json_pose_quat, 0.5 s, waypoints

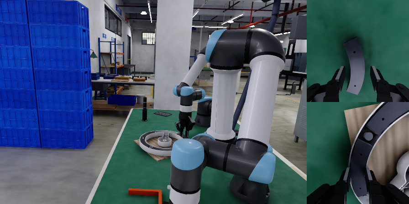R 271 -42 66, -1 0 -100, 92 39 -1, 28. L 381 717 44, 0 2 -100, 17 99 2, 49. Camera 462 1150 542, 1 -97 -23, -100 -2 3
{"right": {"position": [0.271, -0.042, 0.066], "rotation": [0.004, -0.554, -0.833, 0.001], "gripper": 0.028}, "left": {"position": [0.381, 0.717, 0.044], "rotation": [0.000, -0.085, -0.996, -0.010], "gripper": 0.049}}

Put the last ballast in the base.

{"right": {"position": [0.271, -0.042, 0.067], "rotation": [0.004, -0.554, -0.833, 0.000], "gripper": 0.043}, "left": {"position": [0.381, 0.717, 0.043], "rotation": [0.003, -0.085, -0.996, -0.008], "gripper": 0.000}}
